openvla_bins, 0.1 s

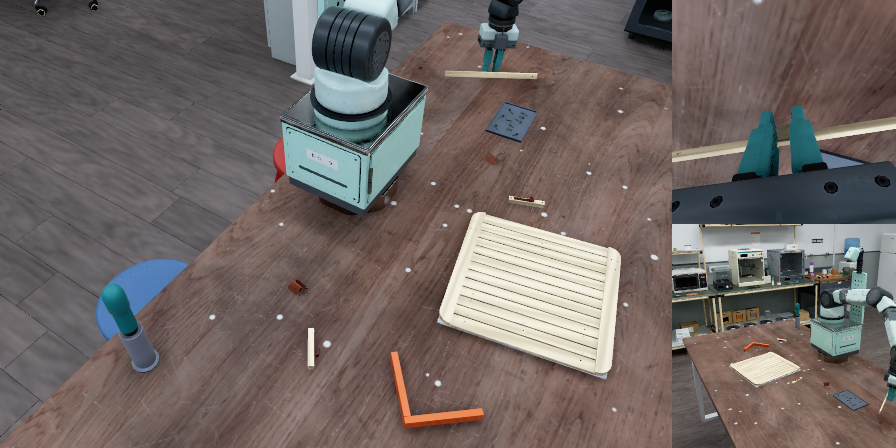R 436 -437 1569, -3 75 67, 100 3 1, 17. Camera 903, 0 -68 -73

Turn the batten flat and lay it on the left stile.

130 133 113 137 114 127 0
